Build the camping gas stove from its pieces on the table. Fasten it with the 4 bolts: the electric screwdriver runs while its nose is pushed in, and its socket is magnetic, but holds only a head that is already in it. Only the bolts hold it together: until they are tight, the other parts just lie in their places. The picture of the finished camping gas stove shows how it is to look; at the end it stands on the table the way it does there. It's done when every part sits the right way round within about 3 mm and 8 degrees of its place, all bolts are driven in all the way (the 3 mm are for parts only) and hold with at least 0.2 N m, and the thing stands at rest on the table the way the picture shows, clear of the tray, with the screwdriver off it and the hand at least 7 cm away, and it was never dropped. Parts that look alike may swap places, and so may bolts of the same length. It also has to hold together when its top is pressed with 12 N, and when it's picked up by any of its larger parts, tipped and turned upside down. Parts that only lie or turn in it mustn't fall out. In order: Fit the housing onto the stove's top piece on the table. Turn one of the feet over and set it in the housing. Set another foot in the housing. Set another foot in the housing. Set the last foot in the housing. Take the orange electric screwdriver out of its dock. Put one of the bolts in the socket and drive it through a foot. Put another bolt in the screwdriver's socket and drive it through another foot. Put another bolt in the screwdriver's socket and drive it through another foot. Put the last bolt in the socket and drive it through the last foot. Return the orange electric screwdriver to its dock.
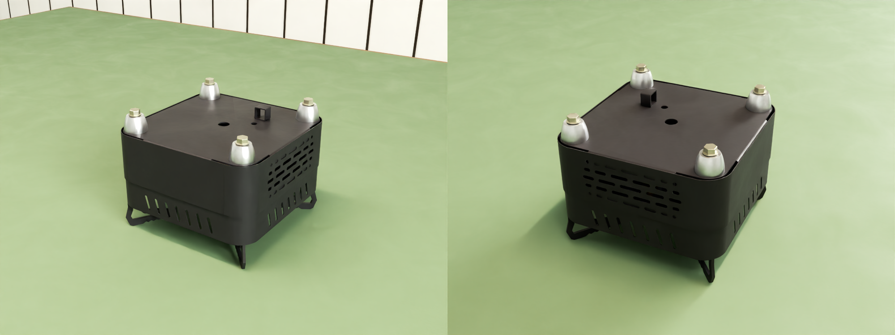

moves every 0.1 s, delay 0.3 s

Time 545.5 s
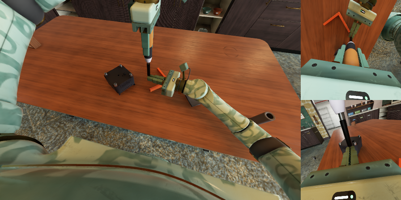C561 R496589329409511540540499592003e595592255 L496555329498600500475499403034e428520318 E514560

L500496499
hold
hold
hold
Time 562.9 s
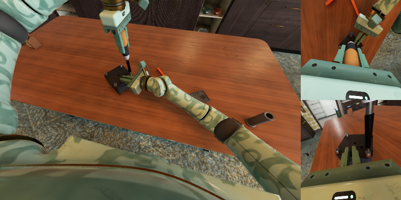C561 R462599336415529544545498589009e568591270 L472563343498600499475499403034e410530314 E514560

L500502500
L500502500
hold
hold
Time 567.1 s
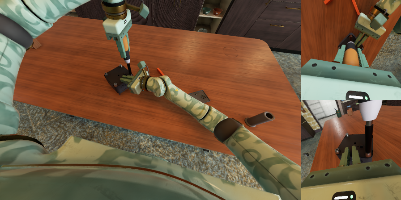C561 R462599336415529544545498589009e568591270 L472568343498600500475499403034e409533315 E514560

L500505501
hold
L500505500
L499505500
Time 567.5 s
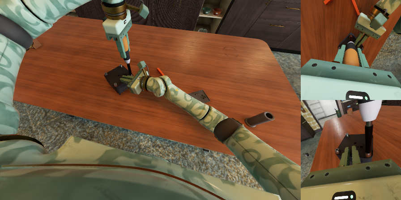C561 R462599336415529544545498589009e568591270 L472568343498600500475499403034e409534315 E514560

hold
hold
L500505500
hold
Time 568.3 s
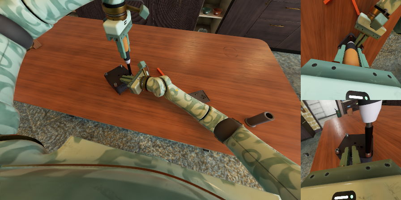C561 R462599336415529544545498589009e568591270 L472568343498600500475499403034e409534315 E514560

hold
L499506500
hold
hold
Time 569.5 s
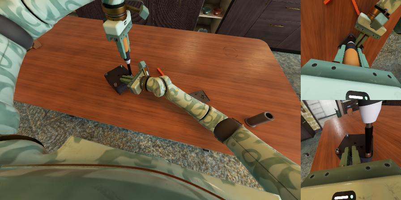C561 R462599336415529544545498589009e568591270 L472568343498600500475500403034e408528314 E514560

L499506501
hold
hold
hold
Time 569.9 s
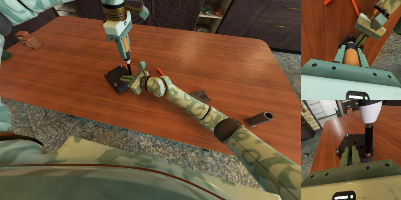C561 R462599336415529544545498589009e568591270 L472569343498600500475499403034e407524313 E514560

hold
hold
hold
hold
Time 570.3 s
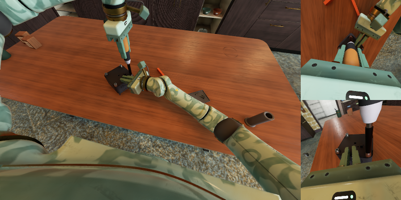C561 R462599336415529544545498589009e568591270 L473569343498600500475499403034e408524313 E514560

hold
hold
hold
hold
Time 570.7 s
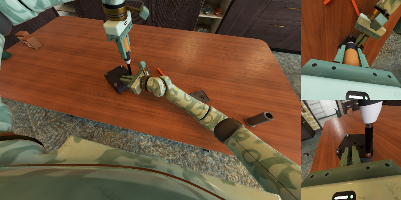C561 R462599336415529544545498589009e568591270 L473569343498600500475499403034e408524313 E514560

hold
hold
hold
hold
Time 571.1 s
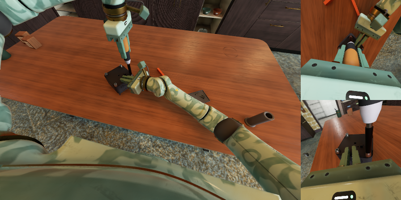C561 R462599336415529544545498589009e568591270 L473569343498600500475499403034e408524313 E514560

hold
hold
hold
hold
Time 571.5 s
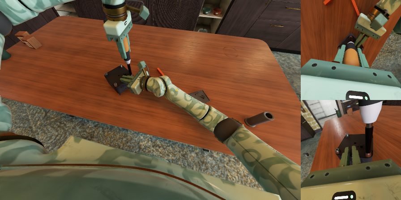C561 R462599336415529544545498589009e568591270 L473569343498600500475499403034e408524313 E514560

hold
hold
hold
hold
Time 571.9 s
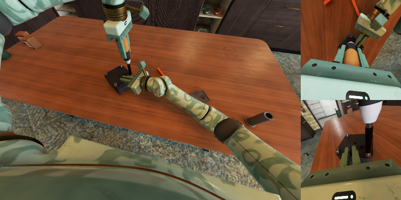C561 R462599336415529544545498589009e568591270 L473569343498600500475499403034e408524313 E514560

hold
hold
hold
hold
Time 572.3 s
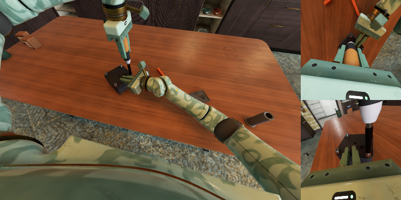C561 R462599336415529544545498589009e568591270 L473569343498600500475499403034e408524313 E514560

hold
hold
hold
hold
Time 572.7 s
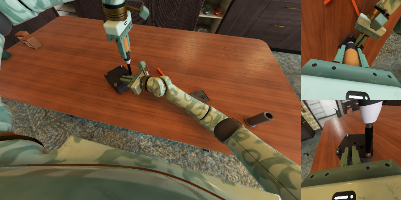C561 R462599336415529544545498589009e568591270 L473569343498600500475499403034e408524313 E514560

hold
hold
hold
hold
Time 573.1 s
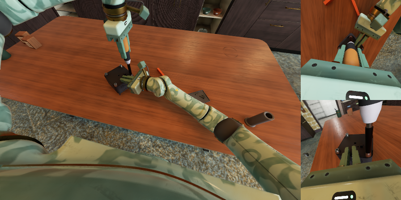C561 R462599336415529544545498589009e568591270 L473569343498600500475499403034e408524313 E514560

hold
hold
hold
hold
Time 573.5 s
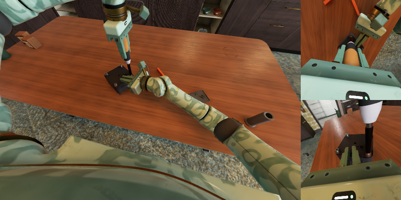C561 R462599336415529544545498589009e568591270 L473569343498600500475499403034e408524313 E514560

hold
hold
hold
hold
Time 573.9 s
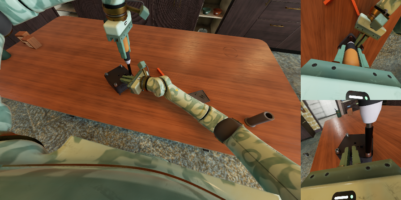C561 R462599336415529544545498589009e568591270 L473569343498600500475499403034e408524313 E514560

hold
hold
hold
hold
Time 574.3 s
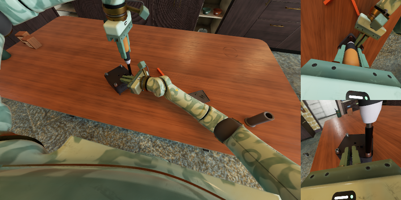C561 R462599336415529544545498589009e568591270 L473569343498600500475499403034e408524313 E514560

hold
hold
hold
hold
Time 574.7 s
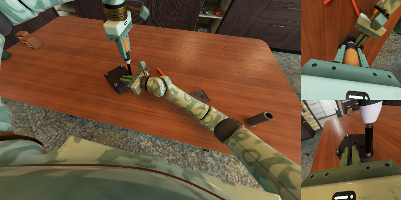C561 R462599336415529544545498589009e568591270 L473569343498600500475499403034e408524313 E514560

hold
hold
hold
hold
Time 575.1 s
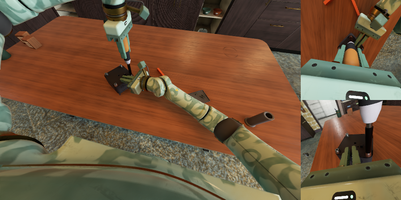C561 R462599336415529544545498589009e568591270 L473569343498600500475499403034e408524313 E514560

hold
hold
hold
hold
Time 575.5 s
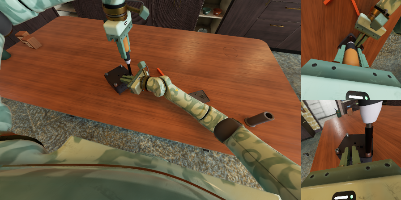C561 R462599336415529544545498589009e568591270 L473569343498600500475499403034e408524313 E514560

hold
hold
hold
hold
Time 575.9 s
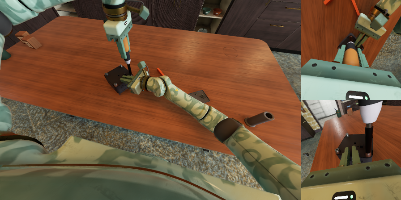C561 R462599336415529544545498589009e568591270 L473569343498600500475499403034e408524313 E514560

L498505501
L498503501
L499500501
L499499500
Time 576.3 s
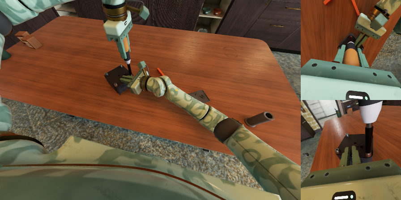C561 R462599336415529544545498589009e568591270 L473569343498600500475499403034e408524313 E514560

L498498500
L498496500
L499492500
L499485500
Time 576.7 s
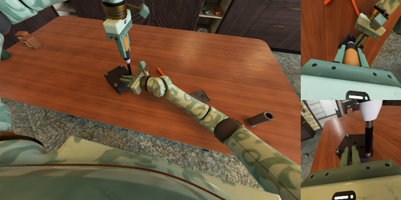C561 R462599336415529544545498589009e568591270 L472568343498600500475499403034e407523313 E514560

R501504500 L499483500
R501501500 L500484500
R501494499 L500488500
R502483499
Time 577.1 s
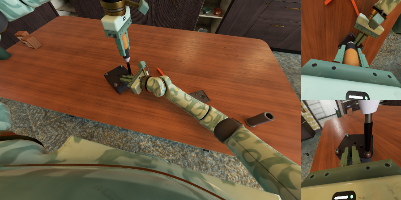C561 R462599336415529544545498589009e568591270 L472564343498600500475499403034e408520312 E514560

R514482497497501496500
R533492494493501491500
R548503492490501488500
R555508491488502486500
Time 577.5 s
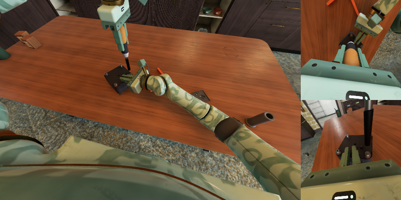C561 R463596336415531543545499589009e568590270 L472560343498600500475499403034e408518312 E514560

R556511490488502485500
R556512490488502485500
R557512490488502485500
R557511489488503485500
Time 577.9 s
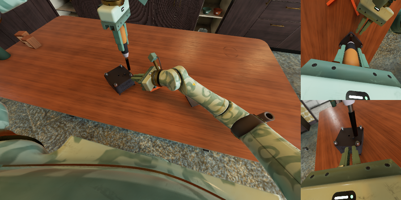C561 R480596333423549541548502588009e582584271 L472560343498600500475499403034e408518312 E514560

R557510488488503484500
R558510489489503484500
R558510489489503484500
R558509489489503485500
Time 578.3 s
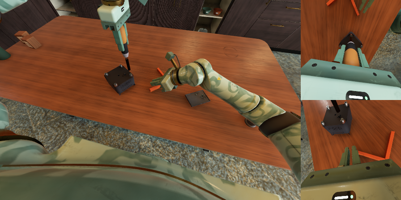C561 R507601329439572533553506585009e601572269 L472560343498600500475499403034e408518312 E514560

R557508490489503484500
R557507490489504484500
R557507489489504484500
R558507488490504484500
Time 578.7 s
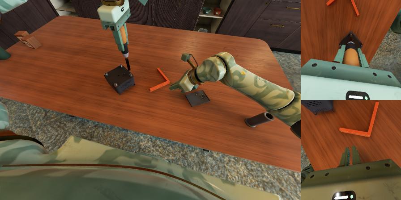C561 R528604326455586525558506582009e610564266 L472560343498600500475499403034e408518312 E514560

R558506488490504484500
R555505489491504484500
R545504491493504486500
R533503494495503490500
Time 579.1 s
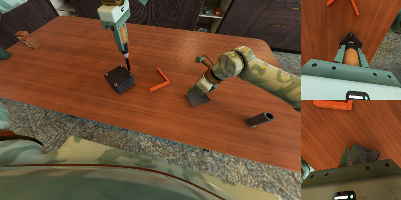C561 R552607322477596514563504577009e617555263 L472560343498600500475499403034e408518312 E514560

R519501496496502494500
R508500498
R502500499
hold
